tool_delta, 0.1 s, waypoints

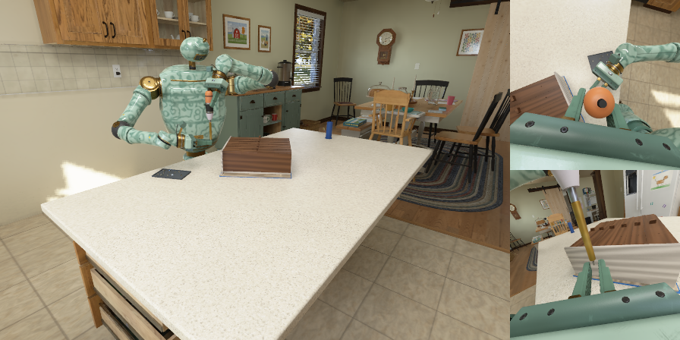R -224 361 1354, 93 14 35, 35 0 -94, 14. L -215 178 1359, -34 86 -39, -75 0 66, 35. Base. Camera 1240, 0 35 94, 100 0 0

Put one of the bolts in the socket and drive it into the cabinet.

R500500499500500500500 L500500499500500500465 B500500500
